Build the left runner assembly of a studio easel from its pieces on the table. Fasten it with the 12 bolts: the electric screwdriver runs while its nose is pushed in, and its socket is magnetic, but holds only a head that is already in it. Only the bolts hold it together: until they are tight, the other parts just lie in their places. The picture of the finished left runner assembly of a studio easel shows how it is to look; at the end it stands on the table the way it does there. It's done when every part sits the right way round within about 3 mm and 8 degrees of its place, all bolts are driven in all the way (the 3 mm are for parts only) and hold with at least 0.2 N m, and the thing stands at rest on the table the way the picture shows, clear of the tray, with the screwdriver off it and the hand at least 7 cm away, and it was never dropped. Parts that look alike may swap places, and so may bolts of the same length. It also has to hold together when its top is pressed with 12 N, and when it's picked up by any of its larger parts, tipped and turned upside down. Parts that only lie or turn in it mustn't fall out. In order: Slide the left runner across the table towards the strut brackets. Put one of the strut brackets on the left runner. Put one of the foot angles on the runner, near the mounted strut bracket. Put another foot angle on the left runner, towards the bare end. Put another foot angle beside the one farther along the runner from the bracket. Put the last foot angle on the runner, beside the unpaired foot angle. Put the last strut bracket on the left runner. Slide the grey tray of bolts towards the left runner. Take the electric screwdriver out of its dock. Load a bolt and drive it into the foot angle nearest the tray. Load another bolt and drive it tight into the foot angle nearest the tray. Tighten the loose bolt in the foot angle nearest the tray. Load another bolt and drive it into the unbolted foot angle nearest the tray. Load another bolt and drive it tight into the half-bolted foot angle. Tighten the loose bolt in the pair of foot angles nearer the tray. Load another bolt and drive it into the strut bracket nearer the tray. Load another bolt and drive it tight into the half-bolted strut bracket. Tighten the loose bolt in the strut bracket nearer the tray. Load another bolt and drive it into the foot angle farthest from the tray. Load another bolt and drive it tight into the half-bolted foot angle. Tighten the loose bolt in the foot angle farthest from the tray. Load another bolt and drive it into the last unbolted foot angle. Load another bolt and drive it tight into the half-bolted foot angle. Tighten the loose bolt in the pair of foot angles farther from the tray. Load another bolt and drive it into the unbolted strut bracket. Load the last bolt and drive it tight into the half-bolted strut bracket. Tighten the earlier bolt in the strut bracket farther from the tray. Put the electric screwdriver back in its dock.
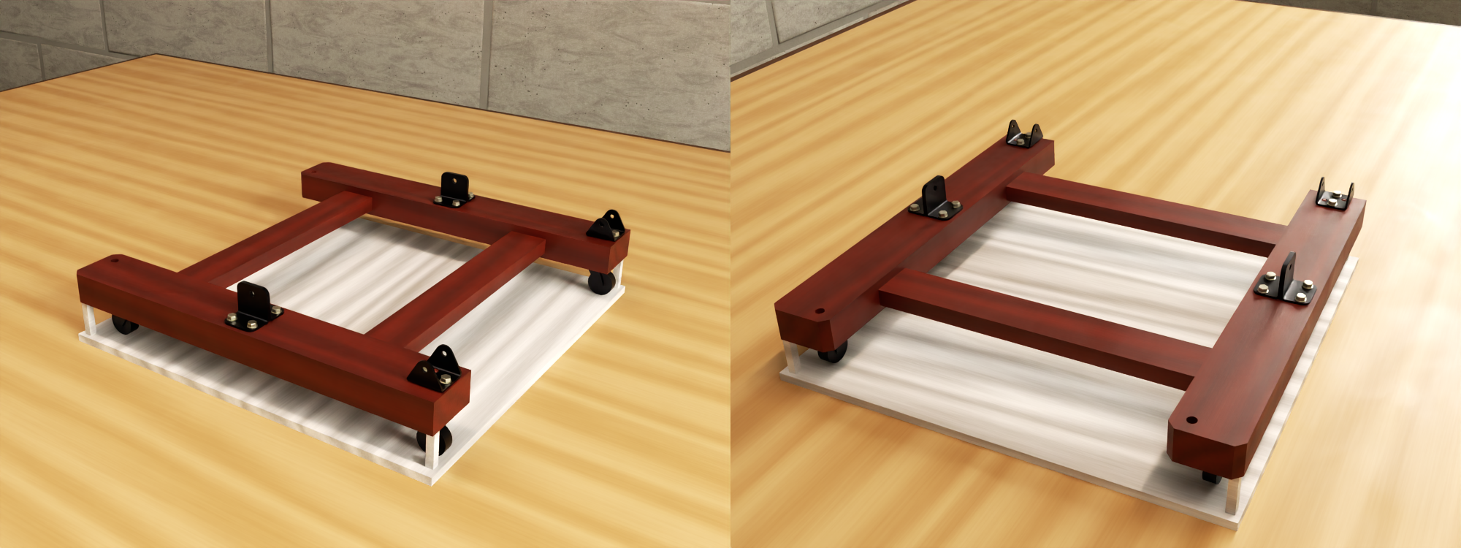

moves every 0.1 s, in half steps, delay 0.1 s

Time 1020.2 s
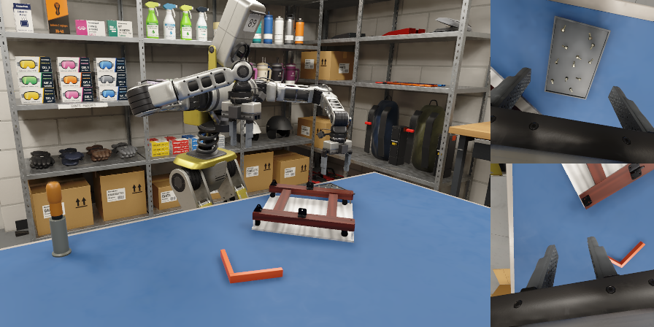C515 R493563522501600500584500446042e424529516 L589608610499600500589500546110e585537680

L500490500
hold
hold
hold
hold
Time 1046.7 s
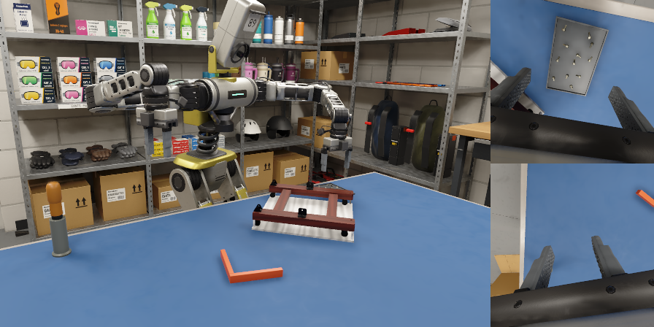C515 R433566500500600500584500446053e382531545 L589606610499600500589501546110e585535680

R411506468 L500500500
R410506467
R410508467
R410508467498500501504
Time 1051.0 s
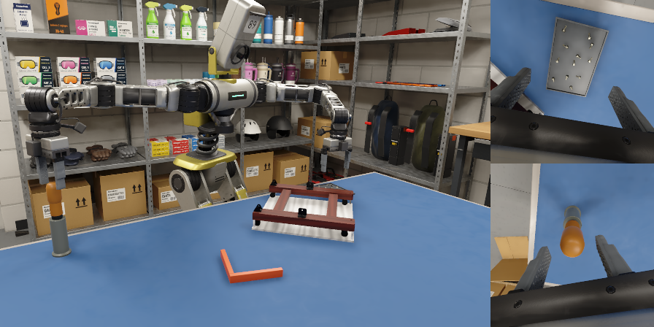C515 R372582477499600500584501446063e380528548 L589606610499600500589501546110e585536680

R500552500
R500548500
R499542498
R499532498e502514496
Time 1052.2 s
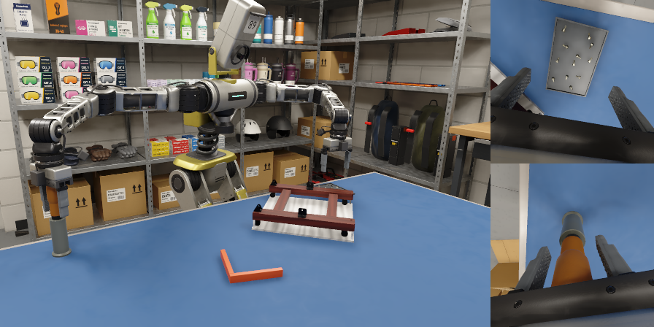C515 R372599477500600500584500446049e380532547 L589606610499600500589501546110e585536680

R500502500500500500465
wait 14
R498498501
R498490501
R498476501
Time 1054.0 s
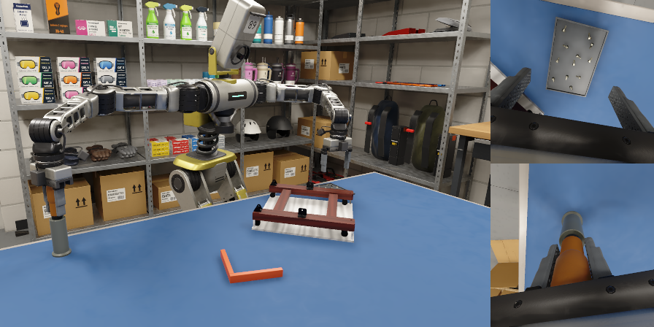C515 R372599477500600500584500446035e380532548 L589606610499600500589501546110e585536680

R501460502
R501448502
R500442500
R498440501
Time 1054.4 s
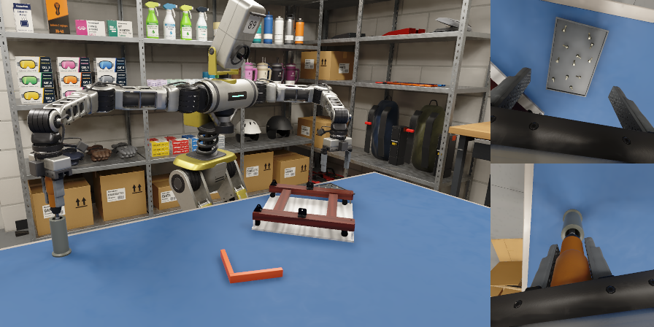C515 R372591477499600500584500446035e380530549 L589606610499600500589501546110e585536680

R497438500
R499436498
R502438499e505494493
R503444500
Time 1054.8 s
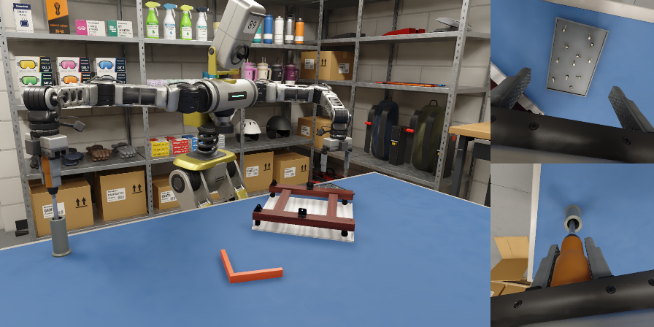C515 R371578477500600500584500446035e380527549 L589606610499600500589500546110e585536680

R503452500
R501464502
R501476502
R500488500
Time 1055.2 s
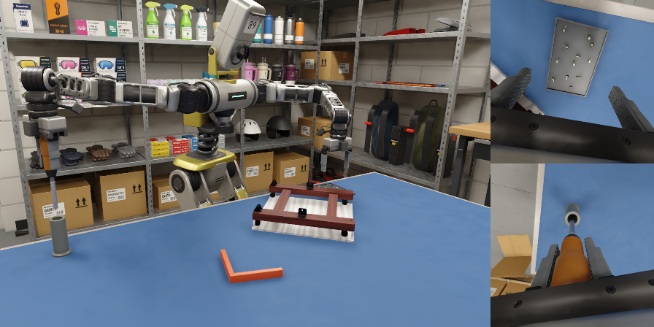C515 R372567477500600500584500446035e381525548 L589606610499600500589501546110e585536680

hold
hold
hold
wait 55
L500500500500504500496
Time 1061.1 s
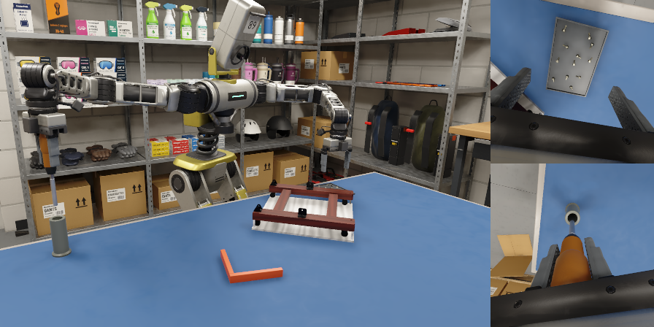C515 R372566477500600500584500446035e381525547 L589606610499600500589501546110e585536680

L498502501500512500500
L494508502500524500488
L490512504500538500500
L488516505500554500483
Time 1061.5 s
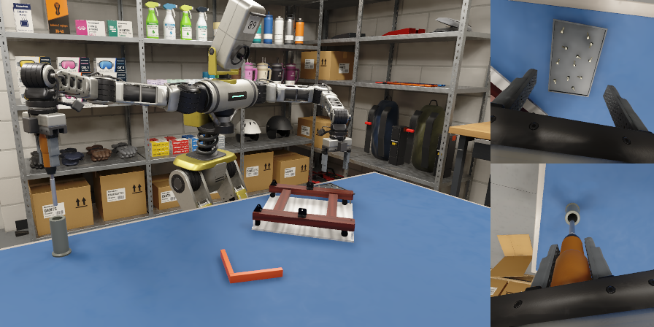C515 R372566477500600500584500446035e381525547 L588607610499600500593501537094e585537680

L488518505500566500500
L486520505499570498483e500502500
L483522504499572498500
L484522503500572500483
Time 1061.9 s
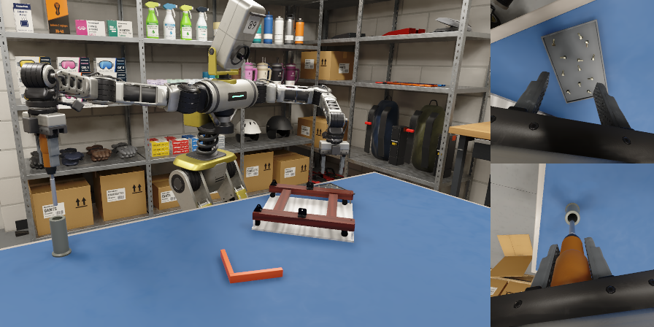C515 R372566477500600500584500446035e381525547 L585611611500600500600500491060e585538681

L486524505500572500500
L486524505500574500484
L486522505500574500500e500502497
L487520503500568500487
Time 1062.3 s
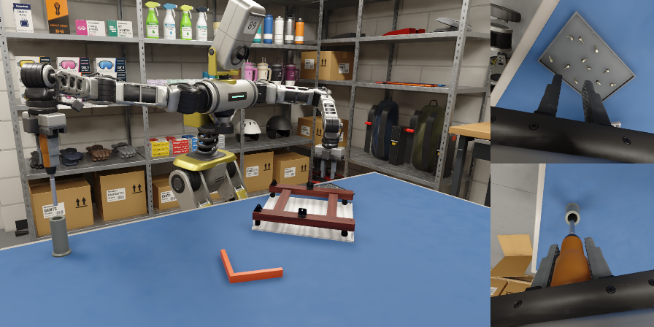C515 R372566477500600500584500446035e381525547 L582616612500600500579500439027e585540681

L488518505500560500500
L490516504500548500496
L493510504500532500500
L497504503500518500500
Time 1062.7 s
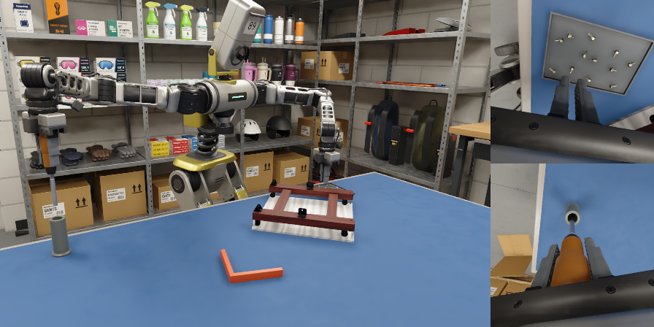C515 R372566477500600500584500446035e381525547 L579620612500600500544500410010e585541680

L500502503500508500500
hold
L500500500
hold
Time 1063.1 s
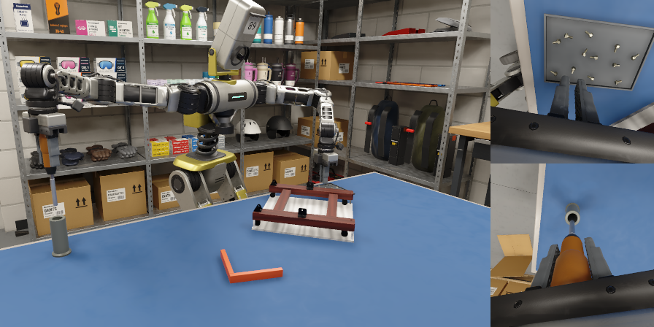C515 R372566477500600500584500446035e381525547 L578620613500600500536500407010e585541681

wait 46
L500502500
L500508500500504500500
L500516503500506500500
L500522503501508502500
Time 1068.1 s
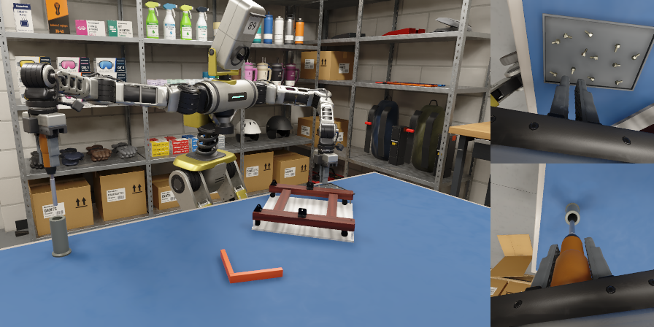C515 R372566477500600500584500446035e381525547 L578622613500600500535500406010e585542680

L500524503501508502500
L498526501498506501500
L500522503
L501512502
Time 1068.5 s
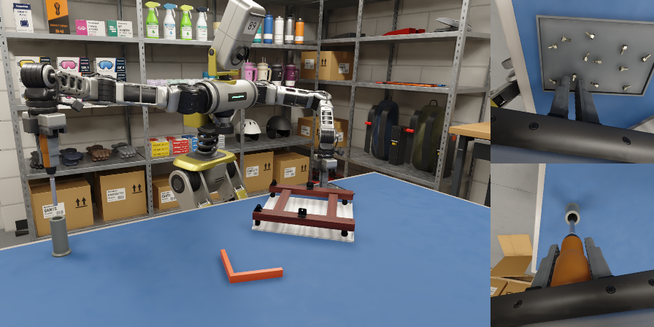C515 R372566477500600500584500446035e381525547 L578627613499600500530501405010e584544680

L500506500
hold
hold
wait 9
L499502498500500500497
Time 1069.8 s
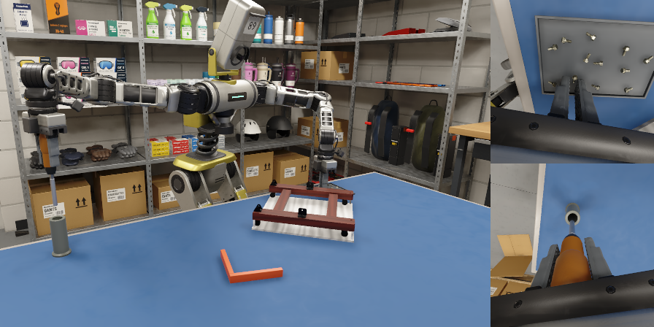C515 R371566477500600500584500446035e381525547 L578628614499600500530500405009e584545680

hold
L498502501500500500497
hold
hold
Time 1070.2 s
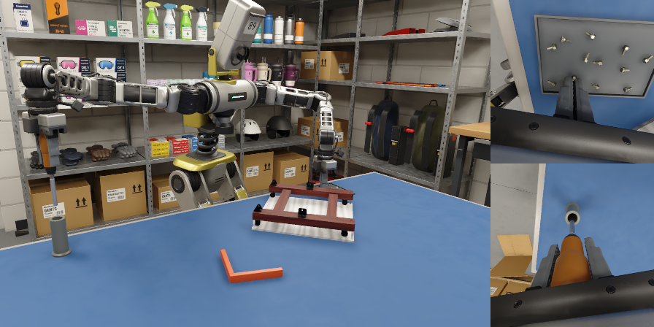C515 R371566477500600500584500446035e381525547 L578628613500600500530500405001e584545680

hold
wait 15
R510498496 L500496500
R522498492500498500500 L500488500e500488497
R542500484500494500500 L500476497500494500500
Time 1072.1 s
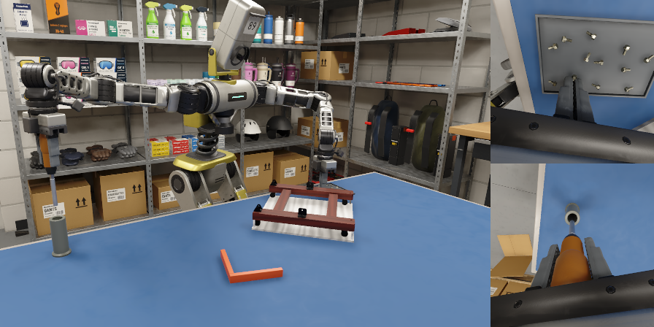C515 R372566477500600500584500446035e381525547 L578627614499600500530500405001e584545680

R561500479500492500500e514508480 L497470497500484500500
R577498473500490500500 L495472494500468500500
R586498468500488500500 L492474491500452500500
R594500468500488500500 L489480491500438500500e502490493
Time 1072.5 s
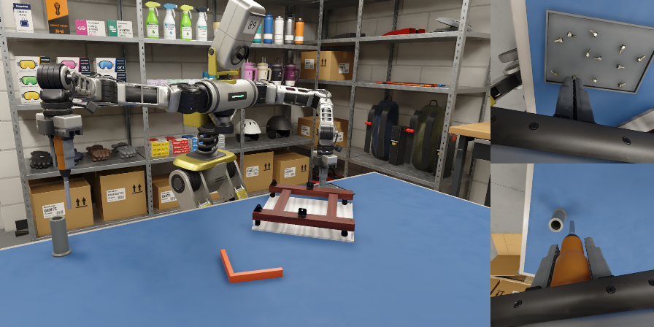C515 R385566472500600500587500451035e384526543 L577622613499600500542500409001e585542680

R598502473500488497500 L487488488500430500500
R599502477500488497500 L485492486500424500500
R599500480500488500500 L484492488500422500500
R599498485500488500500 L487492488500422500500
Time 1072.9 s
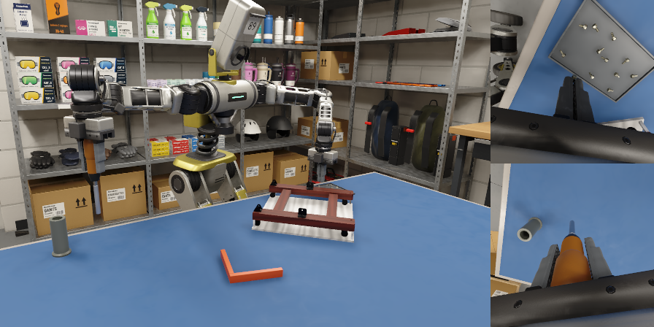C515 R406567465501600500591499459035e392529534 L575618610500600500582500443001e585542678

R599496488500488500500 L488492486500424500500
R598496491500488500500e546512468 L487492488501424502500e500498484
R598496491500486500500 L484492490504424502500
R598498500499486498500 L483494493512426505500
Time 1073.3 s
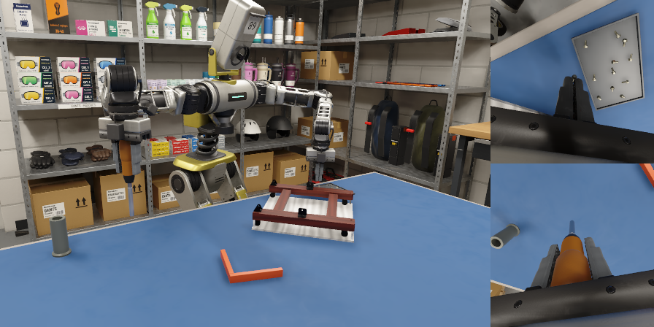C515 R428566462500600500595500468035e402533526 L572616607500600500600500498001e585542675

R596500509499488498500 L483494493522430510500
R594498516500488500500 L482490495529434515500
R595498518500486500500e545506479 L479490497534436521500
R596500519500486500500 L478490496533436529500
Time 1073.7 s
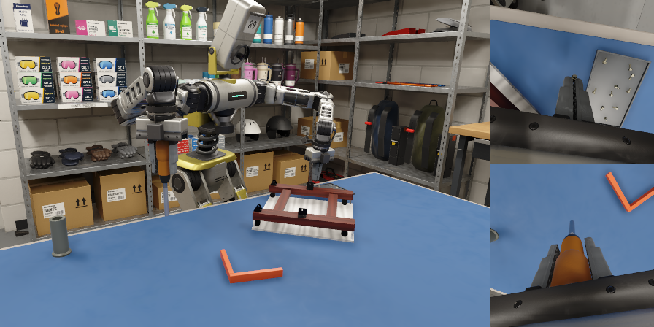C515 R450566464500600500598500478035e412536520 L568615606490599514586502550001e584544668

R596500522500488500500 L476490494530436532500
R593500525500488500500 L476488491526438536500e495518486
R590498530499488498500 L477488488521438540500
R590496536499488498500e546498489 L477486486517436544500
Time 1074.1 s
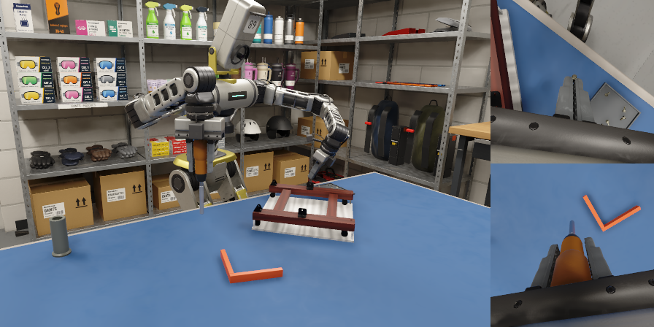C515 R471567468500600500599500488035e424538516 L562612605457587524552502586001e582547661

R589496542502486499500e546488492 L476484481513436545500
R588498543502486499500e547484493 L477484480505438546500
R586500544500486500500e549484495 L480484477500438545500
R585502548500488500500e547486496 L483486478494436545500
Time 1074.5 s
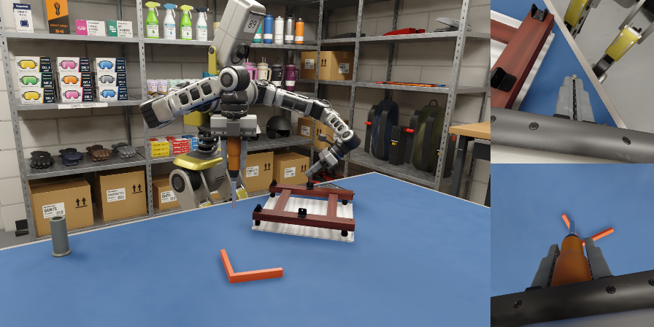C515 R491566477500600500600500498035e434536514 L557609600424565502505502600001e581553666

R584502554500488500500 L485484476490438543500
R580500558500486500500e551494501 L489482478486442539500
R576502563500486497500e547486502 L493484480485448534500e477546571
R573500566500488497500 L495490486487462525500e474548555
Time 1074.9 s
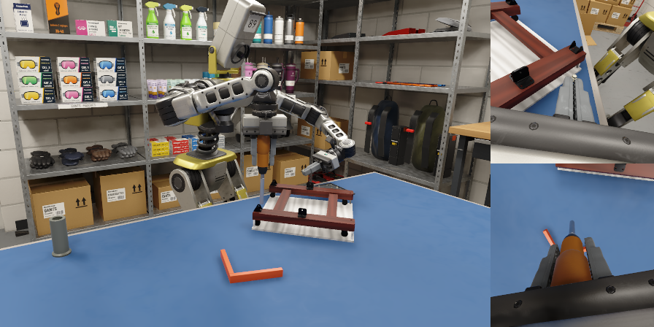C515 R510567488500600500600500508035e446534514 L554605595416536460458501591001e579562682

R573496569500486500500 L498494491492476515500e476538537
R570494571500486500500e555480511 L500494494497488508500
R563496575500486500500 L500500500e494508505
R557496578500488500500e550492512
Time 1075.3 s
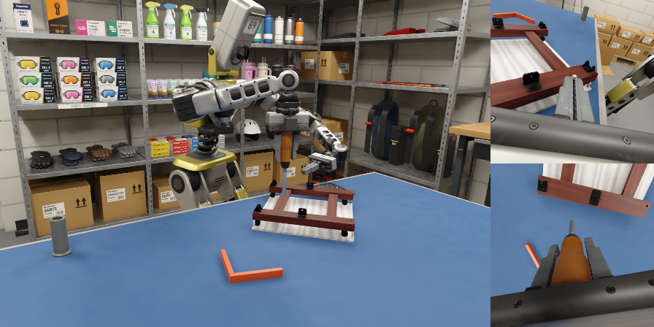C515 R526567504500600500598500518035e457531515 L553604593422522441440500580001e575570691

R554500580502488499500 L497500500499500498500
R550504581500486500500
R548496583500486500500e548484519 L500500500
R544496587500486500500 Le501502502
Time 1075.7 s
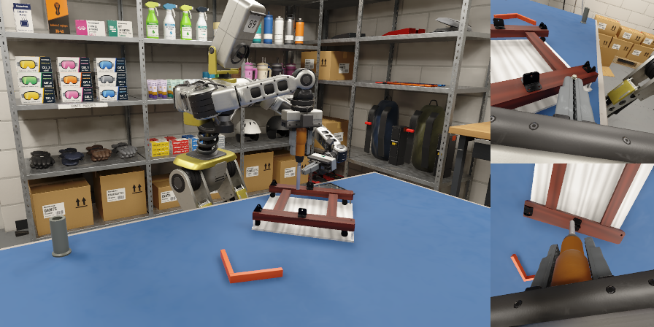C515 R538567521500600500596500528035e468530518 L553604593422521441440500580001e574570690

R539498588502486499500e545486524
R535500592502486499500 Le503504503
R529494594500486500500
R526498597500486500500
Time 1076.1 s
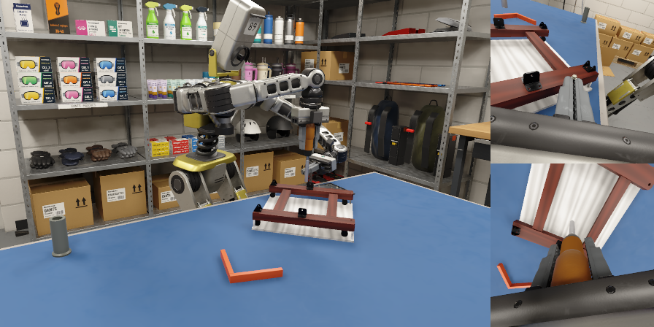C515 R548567541500600500592500538035e479527523 L553604593422522441440500580001e574570691

R525502595500486500500
R519500598500486500500
R512498599500486500500
R506500598502486499500
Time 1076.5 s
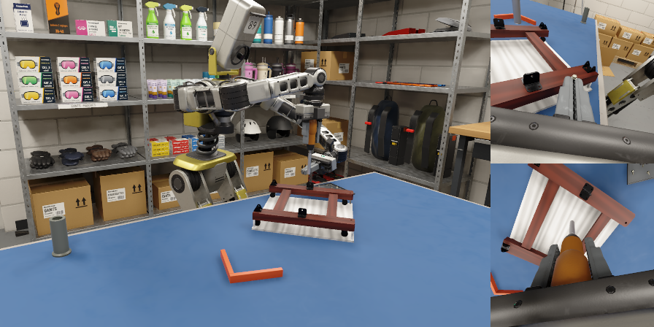C515 R553567562500600500588500548035e489526531 L553604593422522441440500580001e574570691

R503500598502486499500
R501500589500488500500
R500500579500488500500
R499500559500492500500
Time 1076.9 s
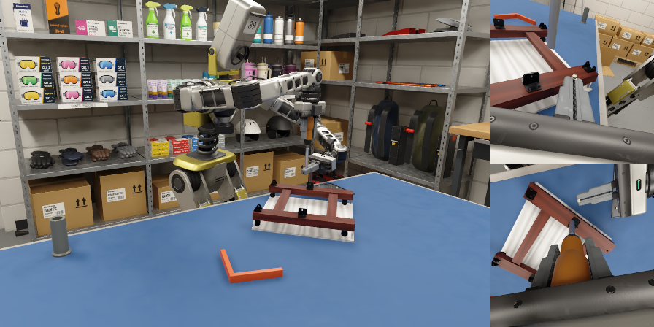C515 R554568584500600500582500557035e498525539 L553604593422522441440500580001e574570691

R500500537500496500500
R502500517
R500498506502498499500
hold
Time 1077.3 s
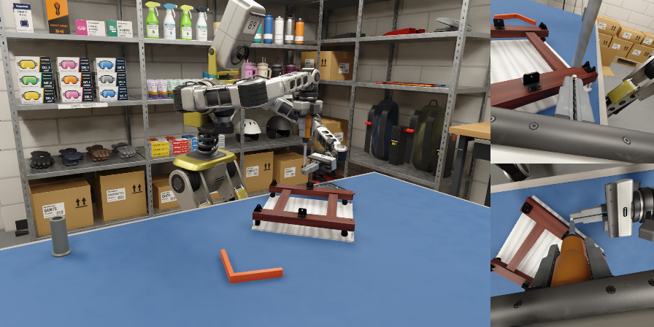C515 R554568593500600500580500560035e502525544 L553604593422522441440500580001e574570691

hold
hold
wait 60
R500500500
R499504498
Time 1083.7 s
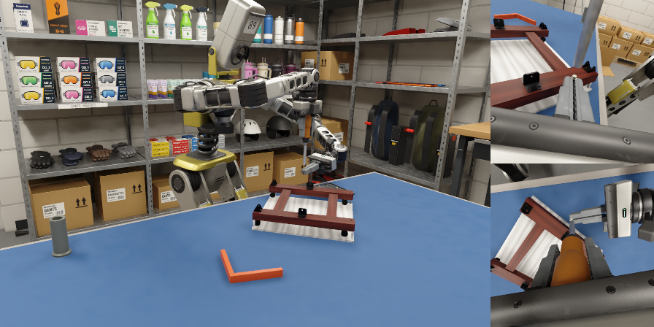C515 R554568593501600500579499561035e502525544 L553604593422522441440500580001e574570691

R497508497
R496512498
R496516501
R497514500
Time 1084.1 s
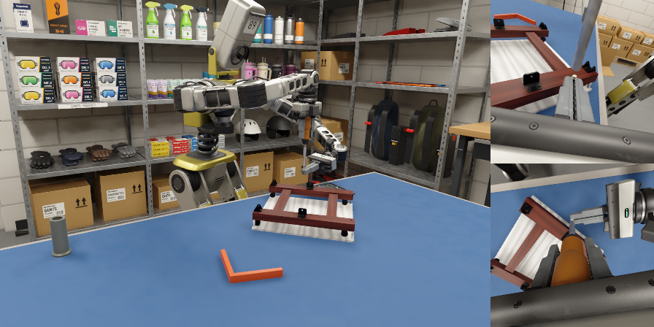C515 R554570593501600500579499561035e501526543 L553604593422522441440500580001e574570691

R497510500
R500506500
R500504500
R500504500
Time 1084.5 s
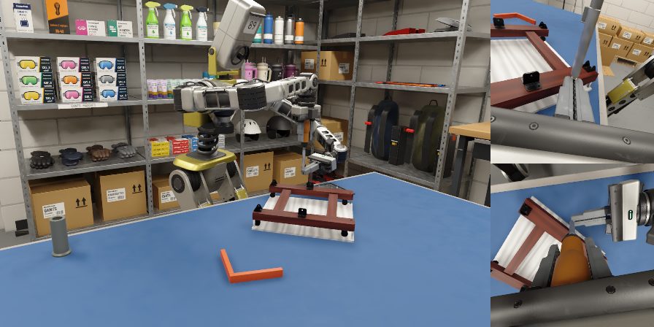C515 R553572593501600500579499561035e501528543 L553604593422522441440500580001e574570691

R501504502
R501506502
R498506501
R498506501500500500500
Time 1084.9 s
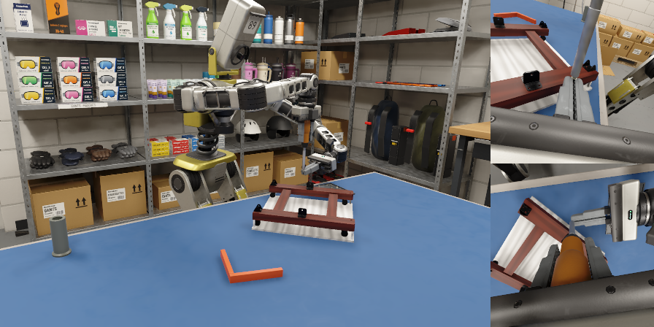C515 R553573593501600500579499561035e501528543 L553604593422522441440500580001e574570691

R498506501
R498508501
R498510501
R500510500
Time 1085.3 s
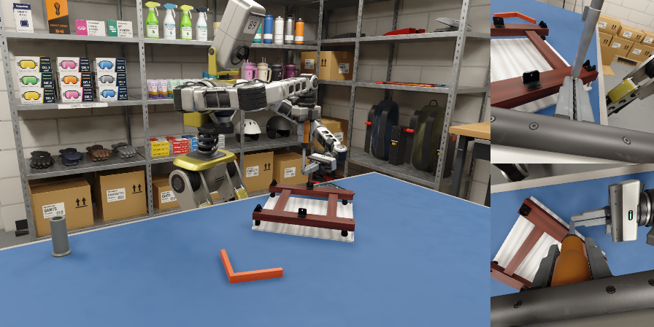C515 R553573593501600500579499561035e501528543 L553604593422522441440500580001e574570691

R500510500
R500506500
R498500501
R498496501
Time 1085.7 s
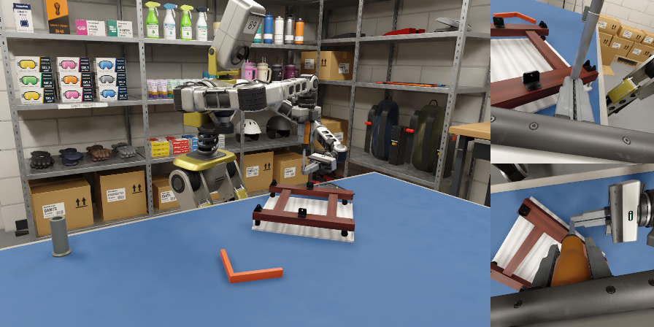C515 R553574593501600500579499561035e502528543 L553604593422522441440500580001e574570691

R498496501
hold
hold
hold
R500500500
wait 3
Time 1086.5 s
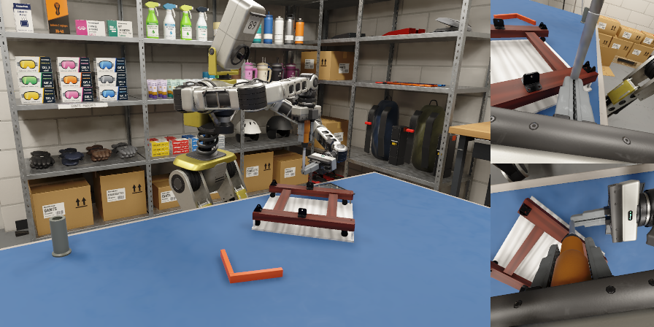C515 R553573593501600500579499561035e502528543 L553604593422522441440500580001e574570691

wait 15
L500500500500500500514
L500500500500500500508
hold
hold
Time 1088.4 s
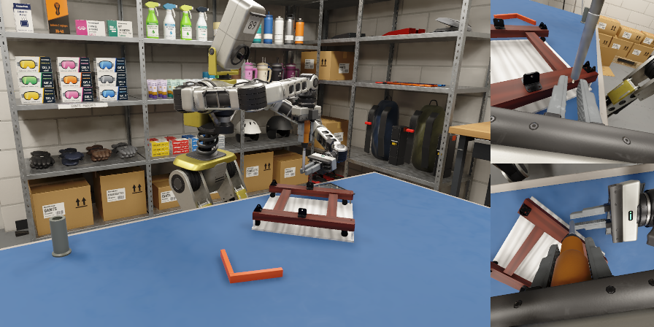C515 R553573593501600500579499561035e502528543 L553604593422522441440500580009e574570691

hold
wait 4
R500494500
R500490500
R500484500
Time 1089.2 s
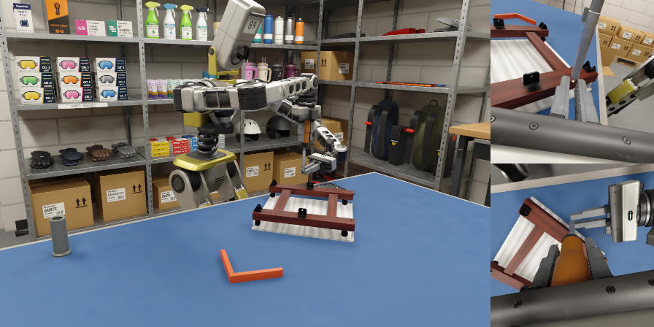C515 R553572593501600500579499561035e502528543 L553604593422522441440500580009e574570691

R500482500
R500482500
R500484500
R500488500
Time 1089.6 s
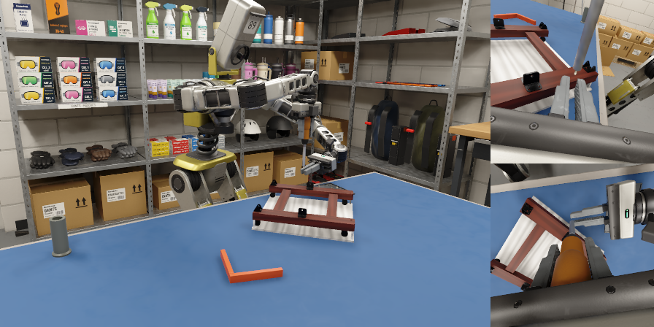C515 R553569593501600500579499561035e502526543 L553604593422522441440500580009e574570691

R498492501
hold
hold
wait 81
L507498505
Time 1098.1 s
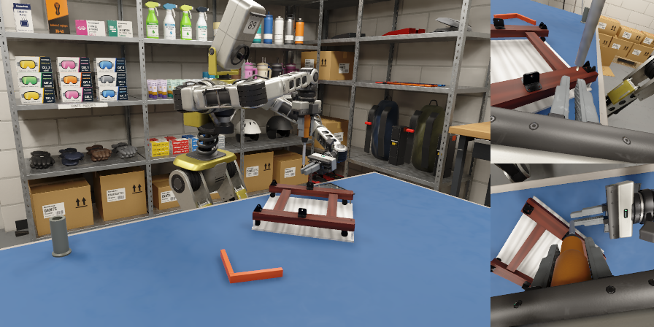C515 R553568593501600500579499561035e502525543 L553604593422522441440500580009e574570691

L514496509502502499500
L521498518505512493500
L528504529508524485500
R502502493 L530512535510538475500
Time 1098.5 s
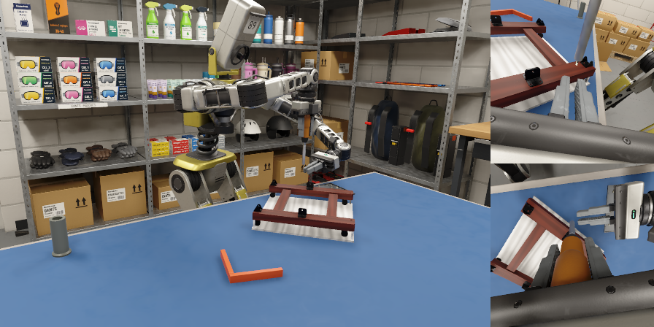C515 R553568593501600500579499561035e502525543 L557603596420526447445500583009e575569690

R505504485 L531520539514552464500
R512510468 L533524541514560458500
R517516453 L534524539512562455500
R521522445 L537524537506564452500e514460440
